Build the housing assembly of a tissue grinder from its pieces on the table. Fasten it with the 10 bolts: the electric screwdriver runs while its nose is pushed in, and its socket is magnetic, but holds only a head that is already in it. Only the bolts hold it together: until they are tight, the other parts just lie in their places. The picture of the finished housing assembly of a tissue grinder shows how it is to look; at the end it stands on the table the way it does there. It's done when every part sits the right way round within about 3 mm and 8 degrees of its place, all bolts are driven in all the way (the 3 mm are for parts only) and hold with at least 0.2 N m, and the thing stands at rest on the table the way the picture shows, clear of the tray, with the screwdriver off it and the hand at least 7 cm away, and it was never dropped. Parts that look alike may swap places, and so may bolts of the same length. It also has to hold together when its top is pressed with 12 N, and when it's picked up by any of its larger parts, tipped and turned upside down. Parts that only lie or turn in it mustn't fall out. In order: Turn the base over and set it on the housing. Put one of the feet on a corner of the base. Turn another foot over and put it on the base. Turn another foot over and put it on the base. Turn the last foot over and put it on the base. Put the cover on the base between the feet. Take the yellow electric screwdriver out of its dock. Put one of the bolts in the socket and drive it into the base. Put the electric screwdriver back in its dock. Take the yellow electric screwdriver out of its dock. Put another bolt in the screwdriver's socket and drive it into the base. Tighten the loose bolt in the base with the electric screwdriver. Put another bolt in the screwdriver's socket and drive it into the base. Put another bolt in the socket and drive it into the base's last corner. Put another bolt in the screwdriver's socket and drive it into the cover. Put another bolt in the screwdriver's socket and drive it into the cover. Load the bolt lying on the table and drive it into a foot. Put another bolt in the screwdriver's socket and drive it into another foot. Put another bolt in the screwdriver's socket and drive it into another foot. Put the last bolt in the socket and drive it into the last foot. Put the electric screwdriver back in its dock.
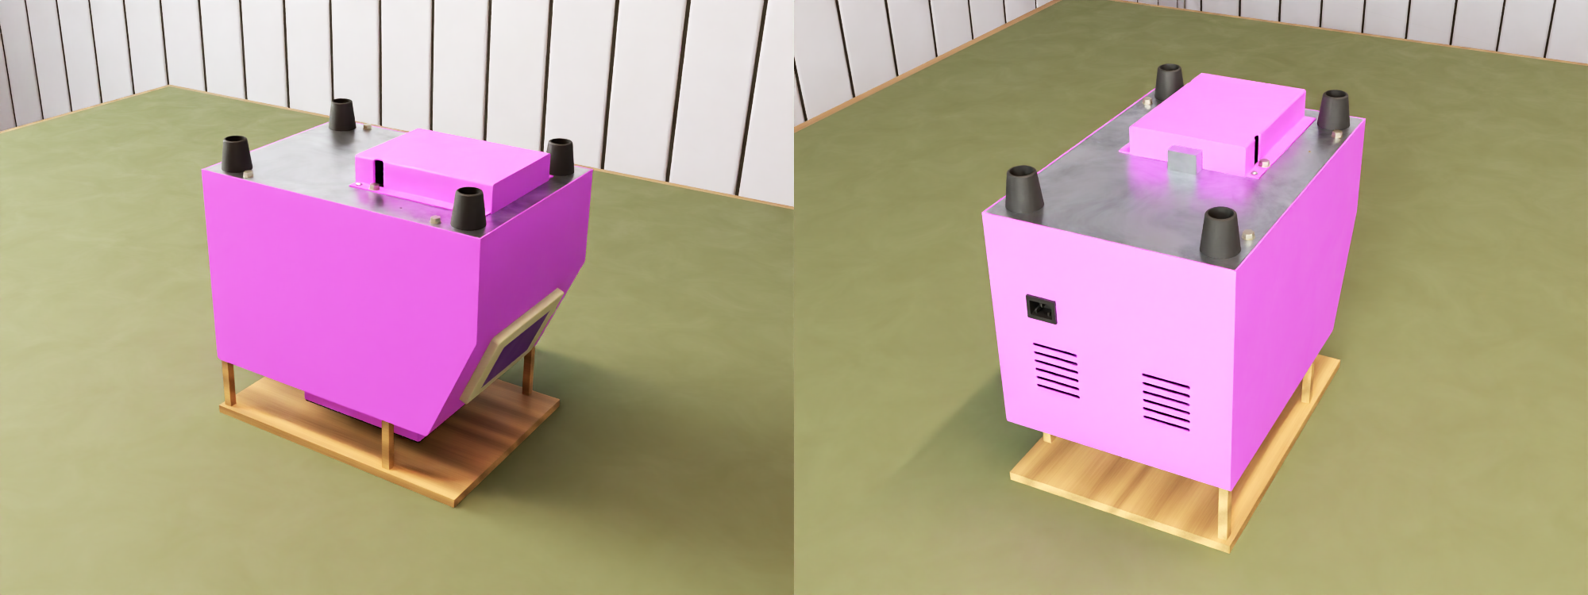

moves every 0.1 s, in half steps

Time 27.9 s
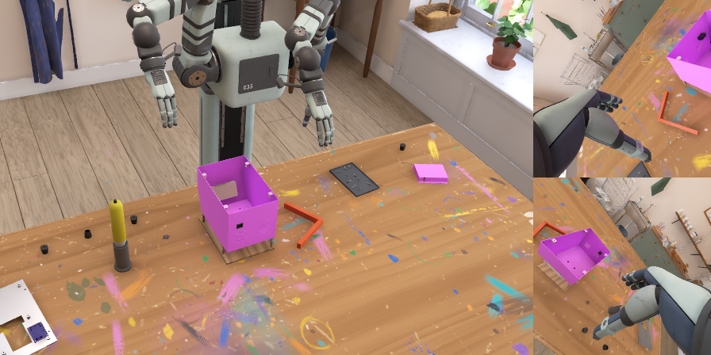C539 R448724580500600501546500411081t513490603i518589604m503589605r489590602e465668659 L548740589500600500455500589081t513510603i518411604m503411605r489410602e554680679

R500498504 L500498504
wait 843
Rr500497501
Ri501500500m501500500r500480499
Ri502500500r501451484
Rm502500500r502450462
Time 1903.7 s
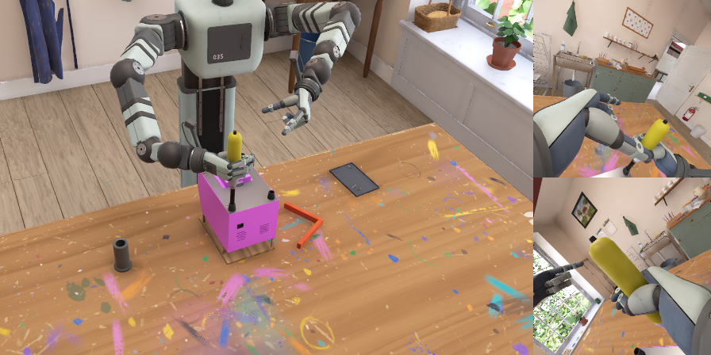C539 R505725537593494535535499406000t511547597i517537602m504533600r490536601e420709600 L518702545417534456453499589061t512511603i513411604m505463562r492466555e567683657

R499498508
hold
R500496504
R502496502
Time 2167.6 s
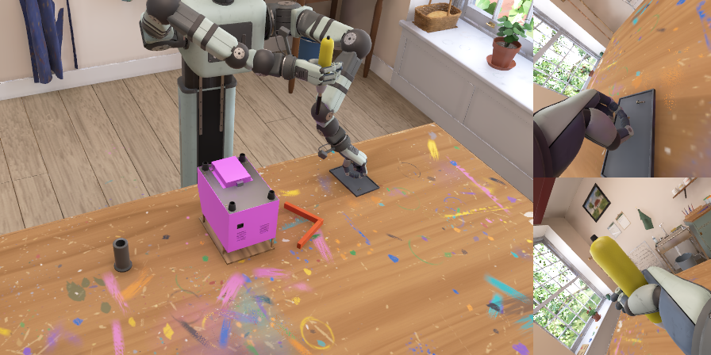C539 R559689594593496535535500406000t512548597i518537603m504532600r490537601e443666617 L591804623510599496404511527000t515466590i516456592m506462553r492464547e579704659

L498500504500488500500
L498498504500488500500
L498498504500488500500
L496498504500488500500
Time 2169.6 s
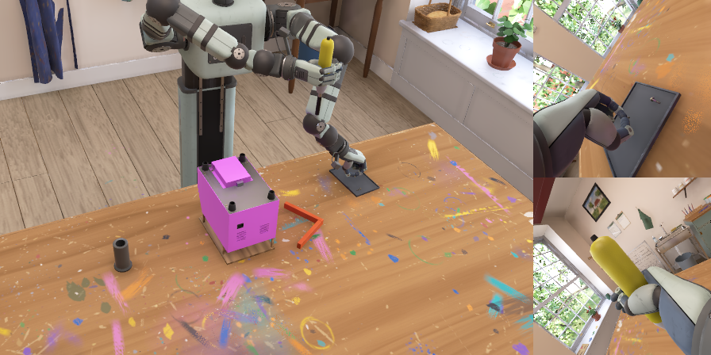C539 R559689594593496535535500406000t512548597i518537603m504532600r490537601e443666617 L591805627510599502404510472000t515466590i516456592m506462553r492464547e565705649

L498496504500480500500
L499498506502482500500e481506488
L499500506500484500500
L498500504500488500500
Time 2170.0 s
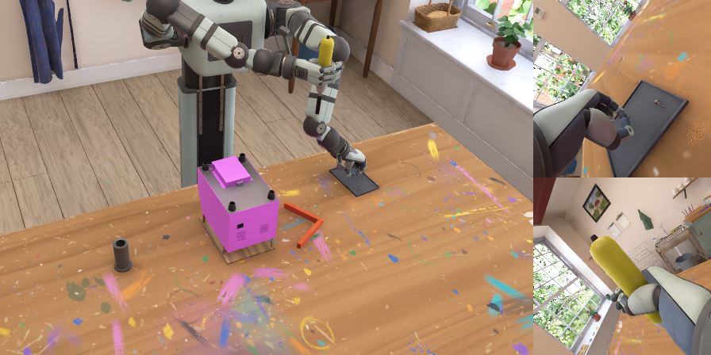C539 R559689594594496535535500406000t512548597i518537603m504532600r490537601e443665617 L591805627509599504409510460000t515466590i516456592m506462553r492464547e561705647

L498500504500492500500
hold
L500496502500498500500
hold
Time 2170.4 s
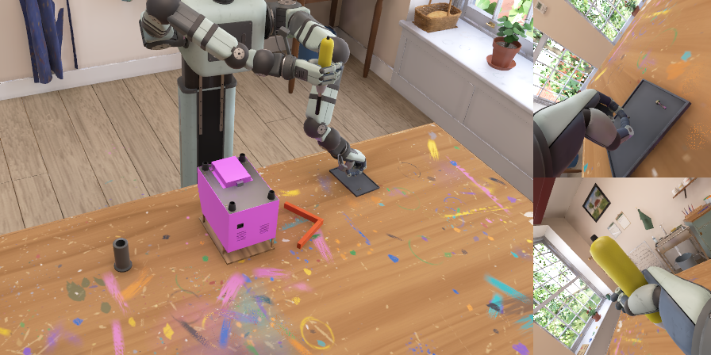C539 R559689594593496535535500406000t512548597i518537603m504532600r490537601e443665617 L591805627509599504410510457000t515466590i516456592m506462553r492464547e561705647

L498498502
hold
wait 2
Li501506496
L498500502
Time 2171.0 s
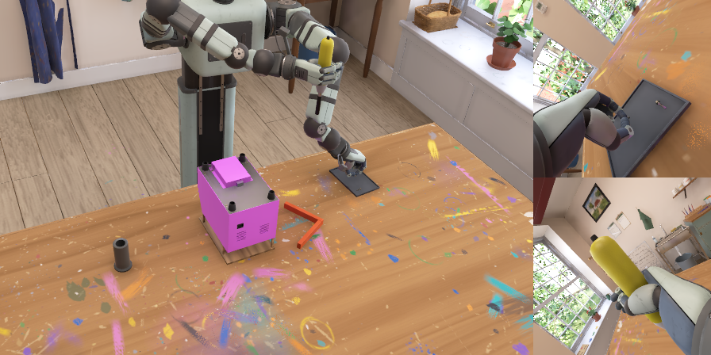C539 R559689594593496535535500406000t512548597i518537603m504532600r490537601e443665617 L591805628509599504410510457000t515466590i516456591m506462553r492464547e561706647

L498504502500498498500
L498508502500494498500e487512493
L498512502500494500500
L498514502500494500500e485514494
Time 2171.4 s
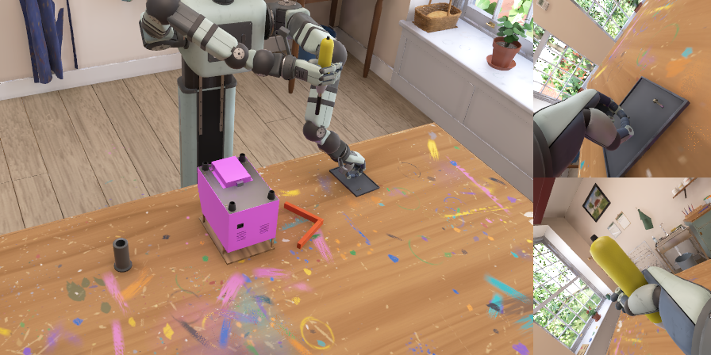C539 R559689594593496535535500406000t512548597i518537603m504532600r490537601e443666617 L591807628510599505412511455000t515466590i516456591m506462553r492464547e560708646

Re504502496 L498512502
L498506502
L500502502
L498504504t500497498i500503498
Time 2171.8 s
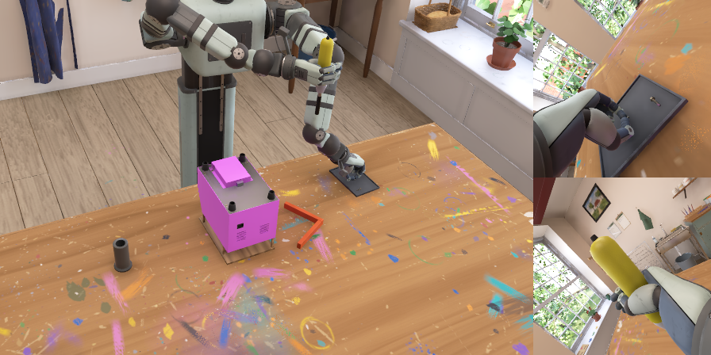C539 R559689594594496535535500406000t512548597i518537603m504532600r490537601e443665616 L591809628510599505412511453000t515466590i516456591m506462553r492464547e558709645

Lt500499500i500501500
Lt500501500i500499500
hold
Lt500502500i500498500
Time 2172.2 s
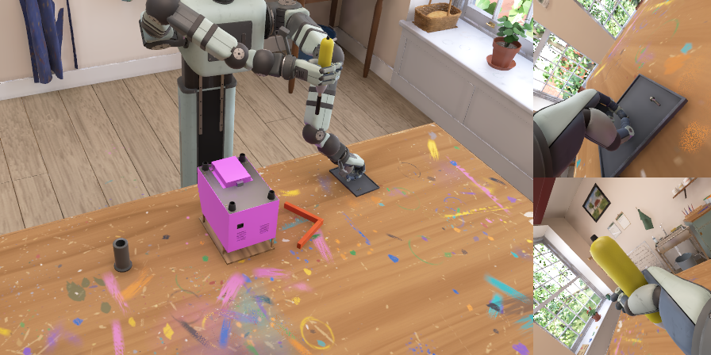C539 R559689594593496535535500406000t512548597i518537603m504532600r490537601e443665616 L591810628510599505412511453000t515467590i516455591m506462553r492464547e558709645

Lt500502500
Lt500505500i499496500
Lt500507501i499495500m500501504r500501503
Lt499507501m500500505r500501504
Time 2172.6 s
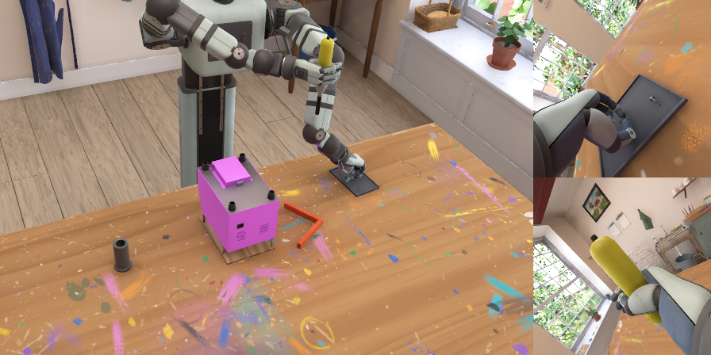C539 R559689594593496535535500406000t512548597i518537603m504532600r490537601e443665616 L591810628510599505412511453002t515472589i515450591m506463555r492465549e558709645

Lt499506501i500497500m500500505r500501504
Lt499505501m499500505r500501504
Lr500501504
Lm500501503
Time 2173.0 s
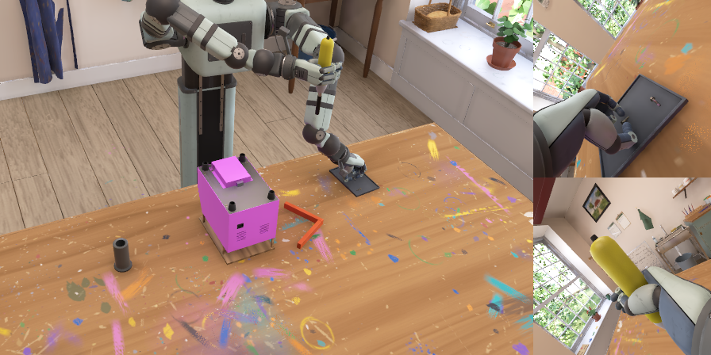C539 R559689594593496535535500406000t512548597i518537603m504532600r490537601e443665616 L591810628510599505412511453007t515475590i515448591m505463561r492466553e558709645

Rr501498499 Lm500500501r500500502
Lm500500501
L498498502t500501501
L498494502
L498486502t500500501
L498478502t500499501
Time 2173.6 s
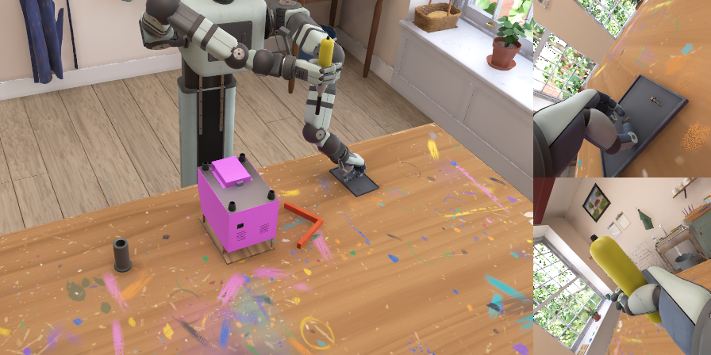C539 R559689594593496535535500406000t512548597i518537603m504532600r491537600e443665616 L591809628509599505412511453008t514476590i515448591m505463562r492466555e558708645

L498470502t500497500
L498468502
L498470502
L498478504
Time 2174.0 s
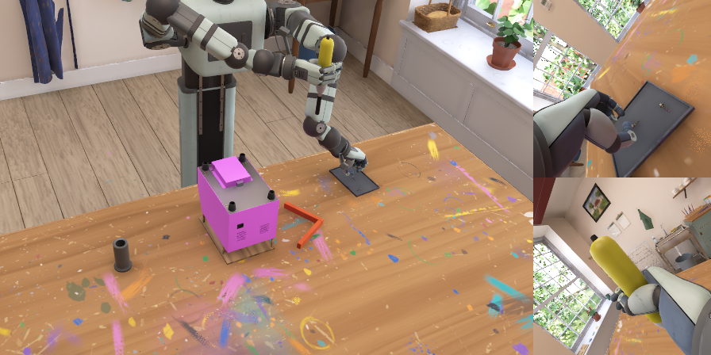C539 R559689594593496535535500406000t512548597i518537603m504532600r491537600e443665616 L591803628510599505412511453005t514473591i515448591m505463562r492466555e559703646

L498488502
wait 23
Ri498487493
hold
hold
hold
hold
hold
hold
hold
hold
hold
Rr500499499
hold
hold
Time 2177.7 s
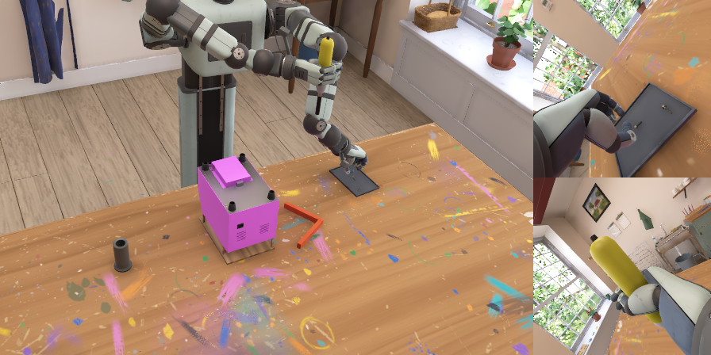C539 R559689594593496535535500406000t512548597i518537603m504532600r491537600e443665616 L591801628510599505412511453005t514473591i515448591m505463562r492466555e559702646

hold
hold
Rr499500500
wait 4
Rr501499500
hold
hold
Rr500498499
hold
hold
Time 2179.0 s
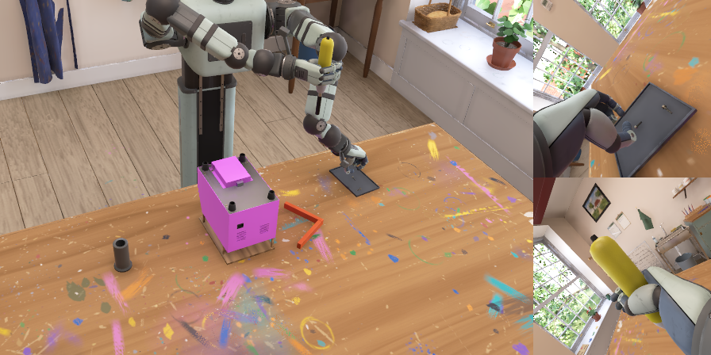C539 R559689594593496535535500406000t512548597i518537603m504532600r490538601e443665616 L591801628510599505412511453005t514473591i515448591m505463562r492466555e559702646

hold
Rr501499500
hold
hold
Rr500498499
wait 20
L500498502498502500500i500501500
L500498502498510500500t500499499i500502499
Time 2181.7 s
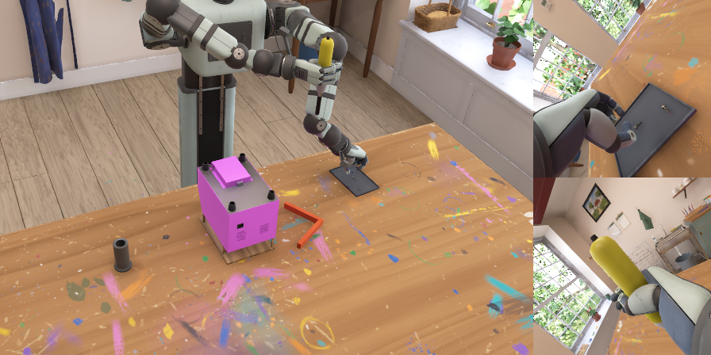C539 R559689594593496535535500406000t512548597i518537603m504532600r490537600e443665616 L591801628510599504412510454004t514473591i515448591m505463562r492466555e559701646

L498496502500520500500t500497498i500505498m500500498r500500498
L498498502500534500500t501495498i501506498m500500497
L498498504500546500500t500501501i500499501m500500501r500500501
L498498502500556502500m500500502
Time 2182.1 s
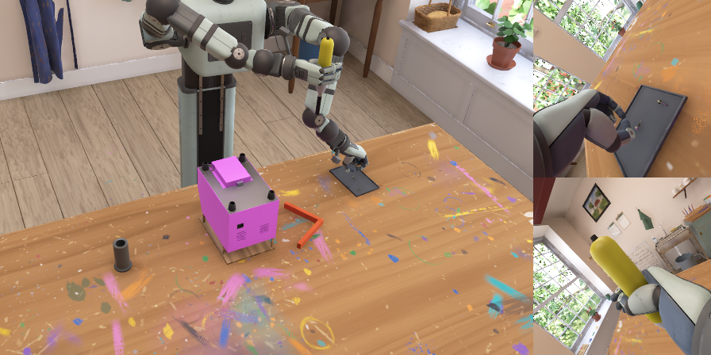C539 R559689594593496535535500406000t512548597i518537603m504532600r490537600e443665616 L591801628510599502402510481001t515471590i516451591m505464561r492466555e560698647

L498498502500562502500
L500498502498564500500
L500498502498562500500e528480521
L498498502500562502500
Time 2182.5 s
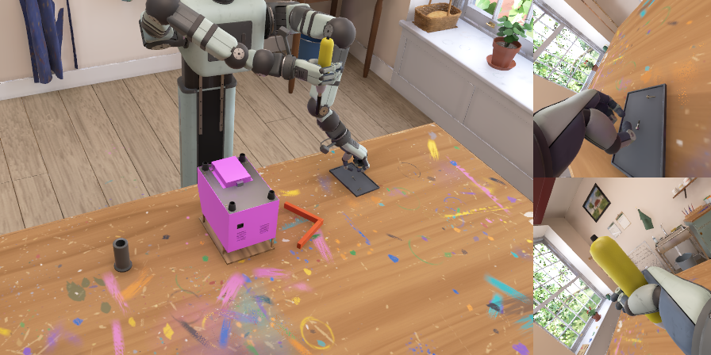C539 R559689594593496535535500406000t512548597i518537603m504532600r490537600e443665616 L591801627509600497404509528004t514473591i515449591m505463562r492466556e564692651

L498498502500564502500
L498498502500564502500
L498500504500562502500
L500498502500562500500
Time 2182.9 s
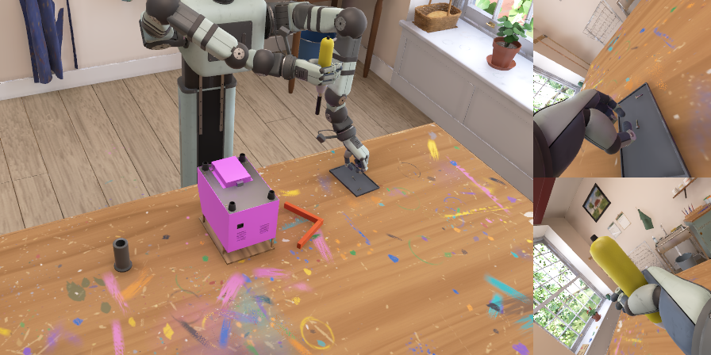C539 R559689594593496535535500406000t512548597i518537603m504532600r490537600e443665616 L591801628506600494427508568004t514473591i515449591m505463562r492466556e572687658

L500498502500564500500
L500498502500564502500
L500496500500564502500
L500496498500566502500
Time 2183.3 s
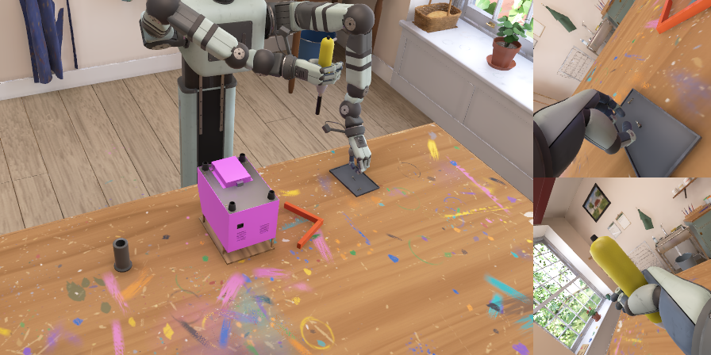C539 R559689594593496535535500406000t512548597i518537603m504532600r490537600e443665616 L592801628503600493466508594004t514473591i515449591m505463562r492466556e578687664

L498498500500566500500
Rt505515491 L496498500500564500500
L496498500500564502500
L498498500502564502500
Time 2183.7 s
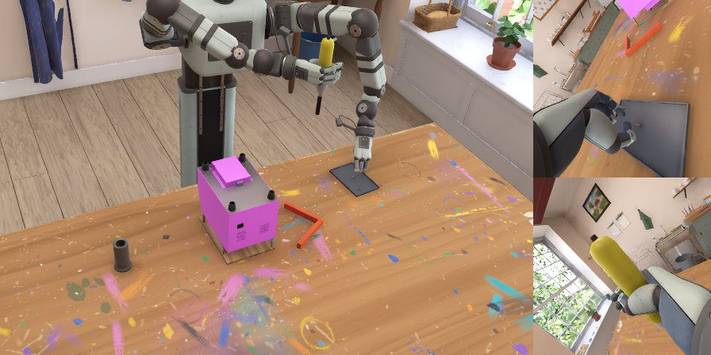C539 R559689594594496535535500406000t512548597i517537603m504532600r490537600e443665616 L591801627499600493514507599004t514473591i515449591m505463562r492466556e583691666

L498500502502564500500
L498500502500564500500
L498498500500562500500
L498498500500562500500
